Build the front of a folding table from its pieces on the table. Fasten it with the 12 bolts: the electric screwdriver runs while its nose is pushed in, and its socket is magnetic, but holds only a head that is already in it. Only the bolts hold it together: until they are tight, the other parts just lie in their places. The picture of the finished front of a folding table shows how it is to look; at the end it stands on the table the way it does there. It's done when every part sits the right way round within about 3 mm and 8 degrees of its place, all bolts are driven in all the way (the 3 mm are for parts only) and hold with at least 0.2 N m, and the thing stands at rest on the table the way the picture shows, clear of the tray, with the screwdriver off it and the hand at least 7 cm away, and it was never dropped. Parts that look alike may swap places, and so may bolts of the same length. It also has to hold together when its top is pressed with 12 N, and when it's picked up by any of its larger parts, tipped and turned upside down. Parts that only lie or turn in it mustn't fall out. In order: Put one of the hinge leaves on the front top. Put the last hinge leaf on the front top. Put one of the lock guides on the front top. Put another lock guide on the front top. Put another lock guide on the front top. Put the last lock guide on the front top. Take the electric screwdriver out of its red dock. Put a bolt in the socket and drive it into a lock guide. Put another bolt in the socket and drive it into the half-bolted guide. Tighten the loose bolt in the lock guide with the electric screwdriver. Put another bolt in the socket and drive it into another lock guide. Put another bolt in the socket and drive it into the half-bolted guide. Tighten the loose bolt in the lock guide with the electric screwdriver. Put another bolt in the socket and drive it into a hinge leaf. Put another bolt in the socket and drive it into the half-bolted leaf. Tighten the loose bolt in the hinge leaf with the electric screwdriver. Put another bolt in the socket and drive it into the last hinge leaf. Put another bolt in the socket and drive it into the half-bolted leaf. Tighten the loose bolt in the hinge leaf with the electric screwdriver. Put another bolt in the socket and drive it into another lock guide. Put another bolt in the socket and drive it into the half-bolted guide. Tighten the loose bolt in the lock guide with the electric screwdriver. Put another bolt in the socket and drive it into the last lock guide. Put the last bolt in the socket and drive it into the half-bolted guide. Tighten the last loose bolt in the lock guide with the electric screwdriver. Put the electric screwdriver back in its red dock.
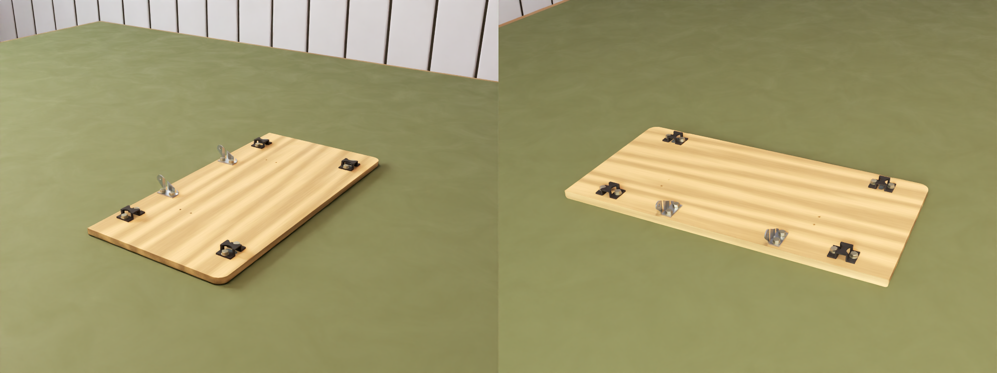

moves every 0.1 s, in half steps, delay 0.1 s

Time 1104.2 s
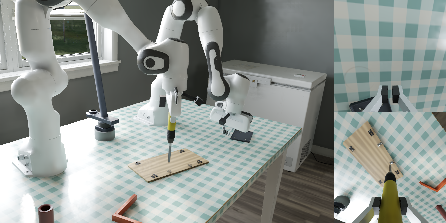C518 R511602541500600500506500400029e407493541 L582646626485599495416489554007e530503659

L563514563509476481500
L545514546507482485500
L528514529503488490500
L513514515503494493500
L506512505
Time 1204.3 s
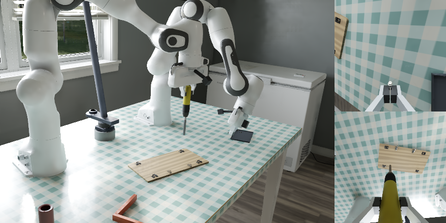C518 R528585574501600500430500429029e415495545 L583643616461589478538538584002e540506667

R546488519500504497500 L454486459501476532500
R528494512 L455486461502476530500
R516496506 L456488460503478532500
R510498503 L454490459503478532500
R504496502 L453488462505478531500
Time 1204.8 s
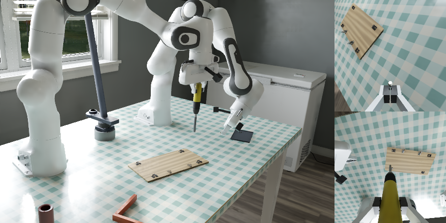C518 R537583577501600499428500430029e425499546 L571640605443576468507542590002e541507665

R500498500500502500500 L452488463506480533500
L453488462506480533500
L453488462507482534500
L456486463507482534500
L456488463507484534500
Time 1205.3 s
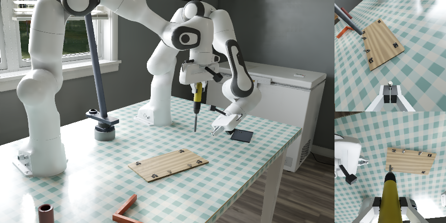C518 R537583577501600499428501431029e425499546 L559636595430560461478534591002e543509663

L454490464509484533500
L450492465510486535500
L450492465510486535500
L453492465510488535500
L461494469509492530500
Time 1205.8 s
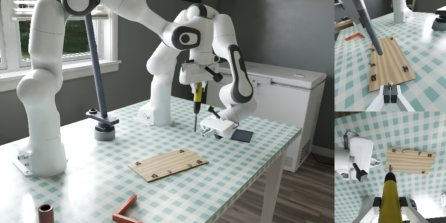C518 R537583577501600499428501431029e425499546 L547634586421542456459518590002e546512660

L467496475509494526500
L473498480507494520500
L478500486505496514500
L485500493
L490502497500500503500
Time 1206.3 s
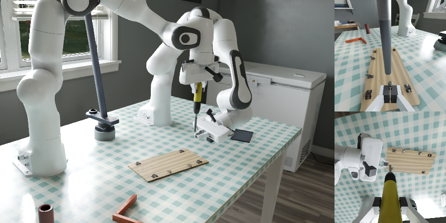C518 R537583577501600499428501431029e425499546 L539633580416528453452501588002e550516657

hold
hold
hold
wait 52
R500498500500498500500
R501500502500488500500
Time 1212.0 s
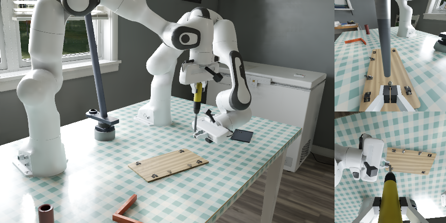C518 R537583577501600499428501431029e425499546 L538633580416526453452501588002e550517657

R502502503500476500500
R504506505500464500500
R504508505500456500500
R504508505500458500500 L500498500
R504506505500466500500
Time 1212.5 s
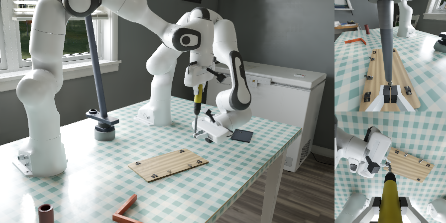C518 R538585578501600500451500413029e426499546 L538633580416526453452501588002e550517657

R501502504500478500500
hold
R500498500
hold
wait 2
R500498500500498500500
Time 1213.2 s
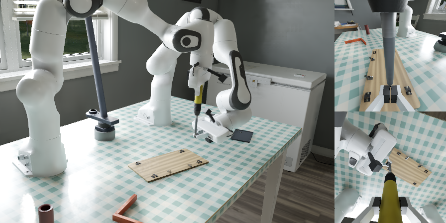C518 R538585579501600500463501407029e427500546 L538633580416526453452501588002e550517657

hold
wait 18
R500500500
R500502500
R500504500
R500502500500496500500
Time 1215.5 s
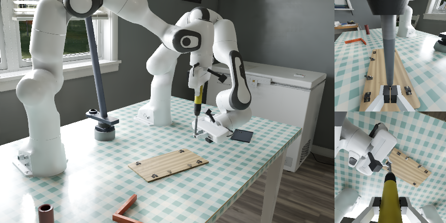C518 R538586579501600500464501407029e427500546 L538633580416526453452501588002e550517657

R500502500500492500500
R500502500500488500500 L500500500
R500502500500486500500
R502500499500486500500
R502500499500486500500
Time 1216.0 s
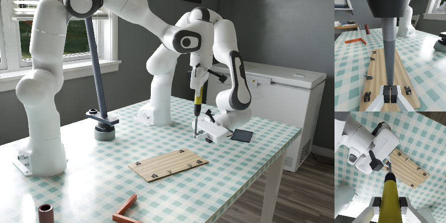C518 R538586579501600500473500404029e427500546 L538633580416527453452501588002e550517657

R500500500500486500500
R500498500499486498500
R500498500500486500500
R500498500500486500500
R500498500500486500500
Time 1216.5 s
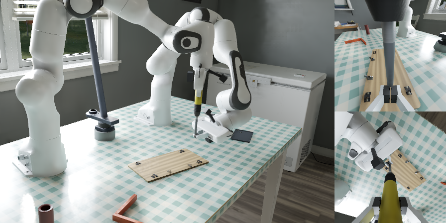C518 R538586579501600501484501401029e428500545 L538633580416526453452501588002e550517657

R500498500497486500500
hold
R500498500500502500500
R499498498500508500500
R500498500499510498500
